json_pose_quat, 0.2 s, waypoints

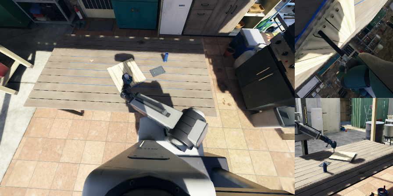R 519 329 137, 84 -54 -7, 51 83 -20, 0, tips 35 65 102, 18 32 75, 5 29 74, -8 26 68, -20 27 69. Base. Camera 9 174 884, 36 1 -93, 3 -100 0
{"arm": {"position": [0.519, 0.329, 0.137], "rotation": [0.633, 0.133, 0.719, -0.255], "gripper": 0.000, "thumb": [0.035, 0.065, 0.102], "index": [0.018, 0.032, 0.075], "middle": [0.005, 0.029, 0.074], "ring": [-0.008, 0.026, 0.068], "little": [-0.020, 0.027, 0.069]}, "base": [0.000, 0.000, 0.000]}

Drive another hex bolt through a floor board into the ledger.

{"arm": {"rotation": [0.634, 0.133, 0.718, -0.255], "thumb": [0.034, 0.067, 0.101], "index": [0.019, 0.032, 0.073], "middle": [0.005, 0.029, 0.075], "ring": [-0.009, 0.028, 0.054], "little": [-0.017, 0.027, 0.051]}}
